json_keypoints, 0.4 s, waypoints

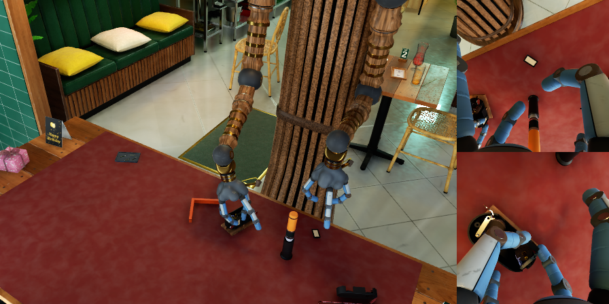R 557 -36 70, 10 37 -92, 95 -32 -2, 19, tips 0 -19 178, 115 0 177, 1 20 178, -116 0 177. L 405 249 192, 0 0 -100, -39 92 0, 46, tips 0 33 163, 145 0 159, 0 -33 163, -146 0 157. Base. Camera 1633 504 1267, -71 -40 -58, -51 86 4
{"right": {"points": [544.6, -79.9, 181.3, 538.5, -29.5, 70.8, 575.3, -41.8, 70.0], "thumb": [0.0, -18.8, 178.1], "index": [115.3, -0.1, 177.1], "middle": [0.7, 19.7, 178.2], "ring": [-115.7, -0.1, 177.1]}, "left": {"points": [404.8, 248.0, 312.0, 392.4, 279.0, 192.1, 418.2, 218.1, 191.9], "thumb": [0.0, 33.0, 163.2], "index": [144.8, 0.2, 158.7], "middle": [0.3, -32.8, 162.9], "ring": [-146.3, 0.2, 157.3]}, "base": [0.0, 0.0, 0.000]}

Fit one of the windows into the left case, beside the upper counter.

{"right": {"points": [545.5, -77.0, 179.0, 545.4, -31.6, 67.2, 568.1, -39.2, 66.7], "thumb": [0.0, -13.9, 175.8], "index": [115.0, -0.1, 177.3], "middle": [0.0, 11.9, 174.4], "ring": [-116.2, -0.1, 176.3]}, "left": {"points": [404.9, 248.1, 312.0, 392.5, 279.0, 192.0, 418.2, 218.2, 191.9], "index": [147.3, -0.6, 156.0], "middle": [0.3, -32.5, 162.7], "ring": [-146.6, 0.2, 157.5]}, "base": [-0.1, -0.2, 0.000]}
